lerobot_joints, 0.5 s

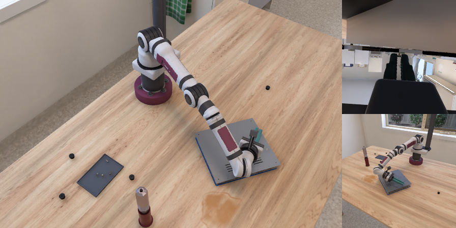R joints 18 93 25 11 130 6, 489 52 55, -17 93 -33, -98 -18 0, 6. Camera 638 -694 986, -39 50 -77, 78 62 1
{"j1.pos": 18.1, "j2.pos": 93.2, "j3.pos": 25.5, "j4.pos": 11.4, "j5.pos": 130.2, "j6.pos": 5.8, "grip.pos": 8}

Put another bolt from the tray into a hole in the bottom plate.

{"j1.pos": 18.1, "j2.pos": 94.6, "j3.pos": 23.5, "j4.pos": 11.2, "j5.pos": 130.7, "j6.pos": 6.0, "grip.pos": 0}
